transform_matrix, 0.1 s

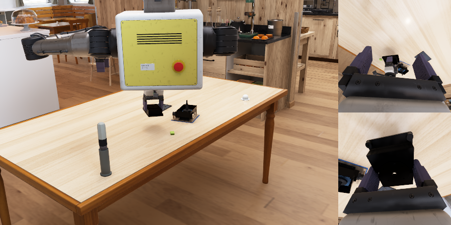R 450 88 118, 0 8 -100, -36 93 8, 75. L 430 330 342, 0 0 -100, 100 1 0, 94. Base. Camera -1323 -92 733, 94 5 -34, 4 -100 -3
right matrix: -0.931 -0.365 0.002 0.450 -0.363 0.928 0.082 0.088 -0.032 0.076 -0.997 0.118; gripper: 0.075
left matrix: -0.006 1.000 0.000 0.430 1.000 0.006 0.001 0.330 0.001 0.000 -1.000 0.342; gripper: 0.094
base: 0.000 0.000 0.000

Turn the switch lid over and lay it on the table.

right matrix: -0.999 -0.032 -0.001 0.447 -0.032 0.999 0.027 0.104 0.000 0.027 -1.000 0.095; gripper: 0.065
left matrix: -0.005 1.000 0.000 0.430 1.000 0.005 -0.001 0.330 -0.001 0.000 -1.000 0.342
